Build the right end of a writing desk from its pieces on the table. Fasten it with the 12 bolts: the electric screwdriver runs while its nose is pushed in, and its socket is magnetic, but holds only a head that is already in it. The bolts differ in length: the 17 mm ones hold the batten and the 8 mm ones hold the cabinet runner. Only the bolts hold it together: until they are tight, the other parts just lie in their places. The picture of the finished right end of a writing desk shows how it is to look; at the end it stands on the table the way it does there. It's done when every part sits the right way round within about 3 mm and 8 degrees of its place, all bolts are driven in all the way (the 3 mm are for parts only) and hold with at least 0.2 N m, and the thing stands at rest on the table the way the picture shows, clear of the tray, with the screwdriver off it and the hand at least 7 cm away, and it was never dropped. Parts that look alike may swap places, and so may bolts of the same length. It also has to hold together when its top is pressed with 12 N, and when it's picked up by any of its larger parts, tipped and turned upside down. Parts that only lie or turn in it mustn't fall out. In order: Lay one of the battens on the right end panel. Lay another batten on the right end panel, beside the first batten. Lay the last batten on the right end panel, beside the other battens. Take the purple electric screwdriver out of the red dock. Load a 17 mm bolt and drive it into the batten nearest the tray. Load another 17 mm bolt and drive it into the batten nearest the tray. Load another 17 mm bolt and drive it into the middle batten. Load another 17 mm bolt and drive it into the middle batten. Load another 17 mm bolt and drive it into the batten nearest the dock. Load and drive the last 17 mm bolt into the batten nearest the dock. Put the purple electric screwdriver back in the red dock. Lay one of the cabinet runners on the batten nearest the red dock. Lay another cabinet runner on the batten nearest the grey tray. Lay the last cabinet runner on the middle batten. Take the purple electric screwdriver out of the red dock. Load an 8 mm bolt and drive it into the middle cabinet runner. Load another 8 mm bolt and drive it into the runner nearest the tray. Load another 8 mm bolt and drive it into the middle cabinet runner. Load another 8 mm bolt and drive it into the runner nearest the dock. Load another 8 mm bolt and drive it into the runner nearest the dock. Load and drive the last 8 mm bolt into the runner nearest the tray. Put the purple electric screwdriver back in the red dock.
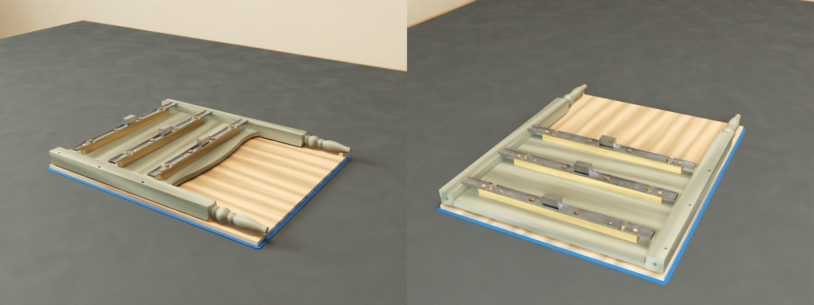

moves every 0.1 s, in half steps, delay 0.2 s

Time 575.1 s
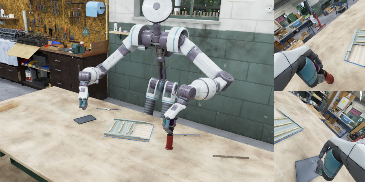C519 R405687682500600499492499400000t524544633i527573636m508554593e417648820 L554676587501600504573497569023t522470652i533427654m507426654e659623677

Lt500501500i500499500m500499500
hold
Li500499500m500499500
Lt500499500i500499500m500499500
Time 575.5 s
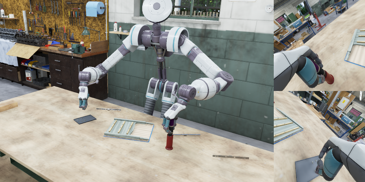C519 R405686682500600499492499400000t524544633i527573636m508554593e417648820 L554675587501600504573497569027t522473653i533426654m508425654e659623677

Lt500502500i500495500m500496500
Lt500504500i500488501m500488500
Lt500507500i500485501m500486500
Lt500511500i500485500m501485500
Lt500508500i500489500m501490500
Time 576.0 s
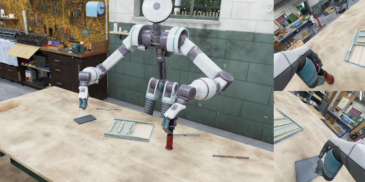C519 R405687682500600499492499400000t524544633i527573636m508554593e417648820 L554675587501600503573497569042t522477653i533415655m508414654e659623677

Lt500504500m501494500
Lt500499500
Lt500498500
Lt500497500
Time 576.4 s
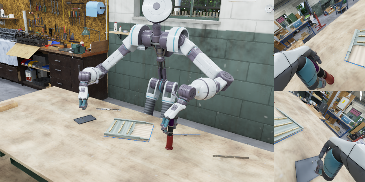C519 R405687682500600499492499400000t524544633i527573636m508554593e417648820 L554675587501600503573497569057t522482653i533404655m509404655e659623677

Lt500497500i500499500
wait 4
L500498500
L500494500
L500484500
L500472500
L498456499
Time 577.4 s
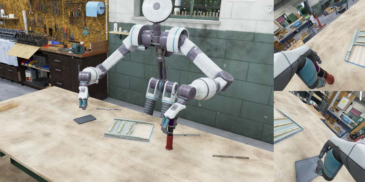C519 R405687682500600499492499400000t524544633i527573636m508554593e417648820 L554675587501600503573497569056t522481653i533404655m509404655e659623677

L498438499
L500422500
L500410500
L497412501
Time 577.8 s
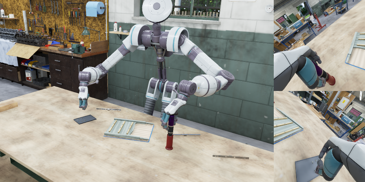C519 R405687682500600499492499400000t524544633i527573636m508554593e417648820 L554664587501600503573497569056t522481653i533404655m509404655e660618675

L499420497
L500438500
L500456500
L500474500
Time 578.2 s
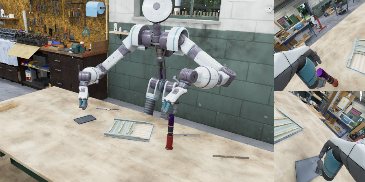C519 R405687682500600499492499400000t524544633i527573636m508554593e417648820 L554646587501600503573498569056t522481653i533404655m509404655e660613672

hold
hold
hold
hold
